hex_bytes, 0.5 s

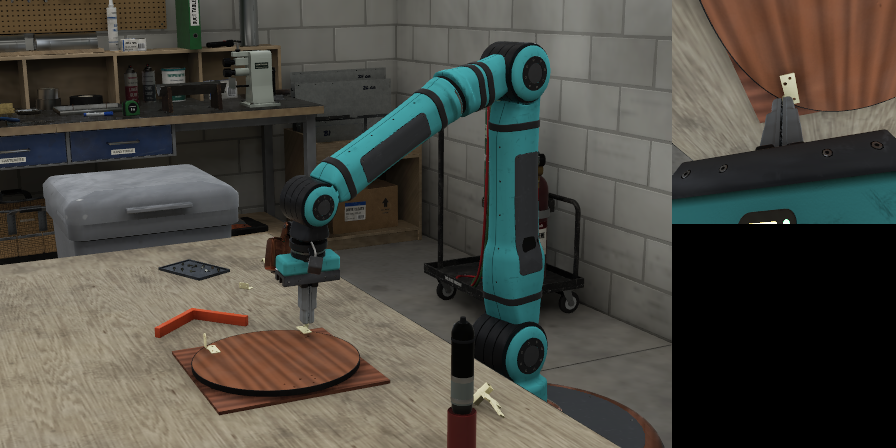R -65 592 1770, -4 100 8, -92 -1 -40, 0. Camera 644, 0 23 97, 100 2 0

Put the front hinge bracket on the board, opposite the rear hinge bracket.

8197F488080B7E581BFFF
